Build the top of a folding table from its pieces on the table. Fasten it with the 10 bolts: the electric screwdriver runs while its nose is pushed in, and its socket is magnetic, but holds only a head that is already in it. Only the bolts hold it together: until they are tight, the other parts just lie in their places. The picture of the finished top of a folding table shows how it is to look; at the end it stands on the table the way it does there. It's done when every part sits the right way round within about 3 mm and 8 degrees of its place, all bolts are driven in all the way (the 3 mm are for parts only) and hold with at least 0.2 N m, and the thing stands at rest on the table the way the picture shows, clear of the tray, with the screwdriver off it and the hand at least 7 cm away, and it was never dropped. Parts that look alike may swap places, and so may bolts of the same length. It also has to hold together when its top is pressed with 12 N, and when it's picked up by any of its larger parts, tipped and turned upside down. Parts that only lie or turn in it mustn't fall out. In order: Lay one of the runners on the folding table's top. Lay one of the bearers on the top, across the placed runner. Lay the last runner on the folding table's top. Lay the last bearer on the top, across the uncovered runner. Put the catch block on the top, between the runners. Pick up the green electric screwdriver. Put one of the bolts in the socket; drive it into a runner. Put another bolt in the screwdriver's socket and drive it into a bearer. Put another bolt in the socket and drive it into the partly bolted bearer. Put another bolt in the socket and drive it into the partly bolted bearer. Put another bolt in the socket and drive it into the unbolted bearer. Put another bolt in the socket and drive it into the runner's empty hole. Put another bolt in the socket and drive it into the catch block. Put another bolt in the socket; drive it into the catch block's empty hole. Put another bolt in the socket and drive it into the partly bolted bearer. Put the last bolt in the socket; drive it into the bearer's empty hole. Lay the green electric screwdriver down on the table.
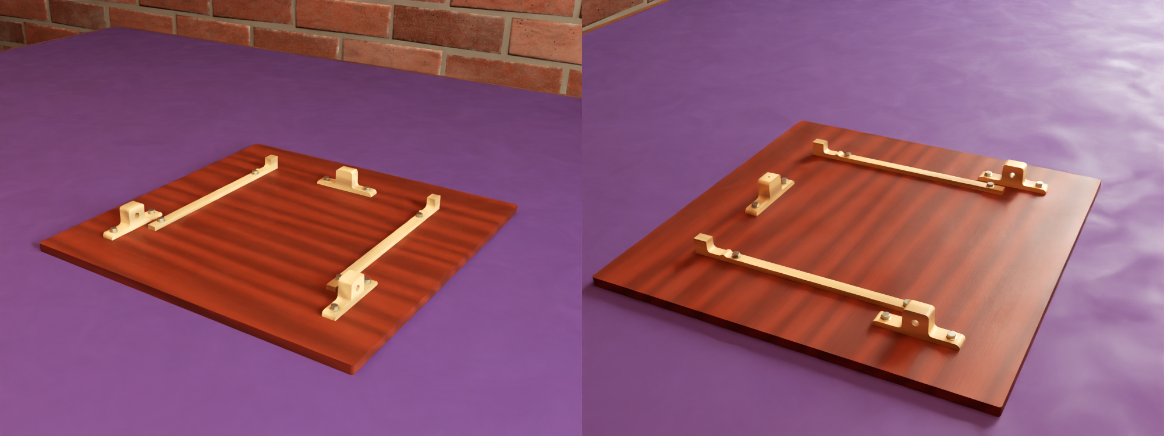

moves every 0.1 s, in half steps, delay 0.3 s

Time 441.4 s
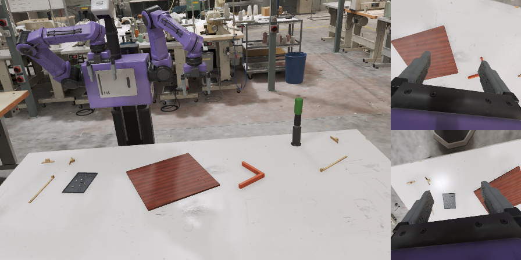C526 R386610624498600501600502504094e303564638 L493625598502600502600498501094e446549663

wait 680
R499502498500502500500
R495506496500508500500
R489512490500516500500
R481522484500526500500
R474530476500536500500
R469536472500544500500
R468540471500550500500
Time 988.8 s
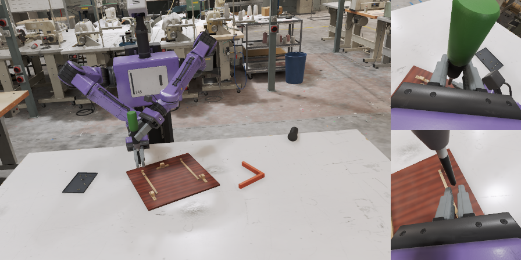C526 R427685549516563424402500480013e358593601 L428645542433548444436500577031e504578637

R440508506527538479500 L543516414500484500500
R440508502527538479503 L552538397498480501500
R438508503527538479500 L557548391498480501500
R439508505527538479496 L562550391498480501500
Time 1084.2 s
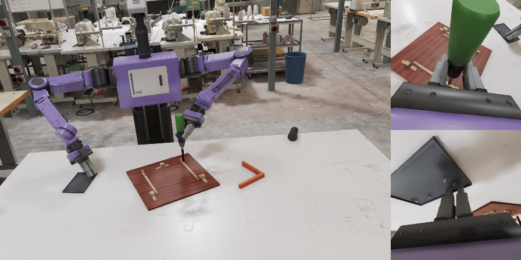C526 R374699562541587473551503586009e301618637 L470665574444547432423500564031e554606669

R500504500
hold
R500504500500502500491
hold
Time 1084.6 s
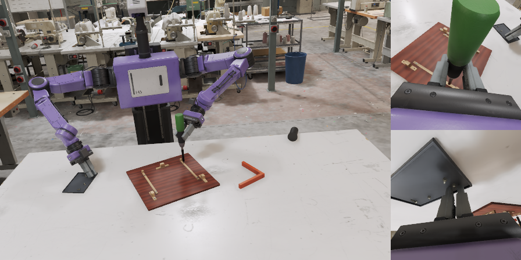C526 R374700562541587473551503586009e301618637 L470665574444547432423500564031e554607669

hold
hold
hold
hold
hold
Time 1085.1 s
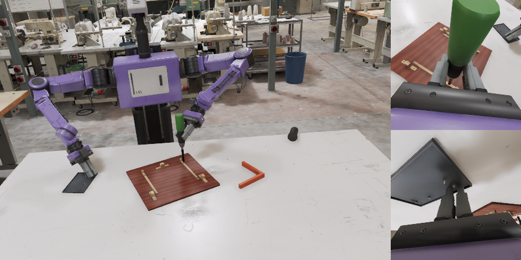C526 R374700562541587473552503586002e301618637 L470665574444547432423500564031e554607669

R500496500
R500490500
R500476500
R500464500
R500462500
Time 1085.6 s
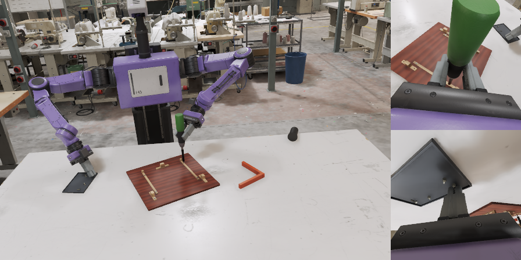C526 R373699562541587473552503585002e301618637 L470665574444547432423500564031e554607669

R500468500
R499478498
hold
hold
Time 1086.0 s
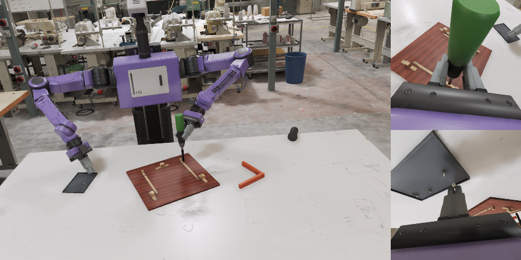C526 R373694562540587472552503585002e300618639 L470665574444547432423500564031e554607669

hold
hold
R500500500
hold
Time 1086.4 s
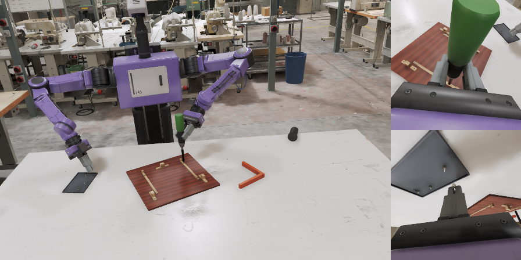C526 R373692562540587473552503585002e300618640 L470665574444547432423500564031e554607669

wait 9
L499504503
L496504505
hold
hold
hold
hold
hold
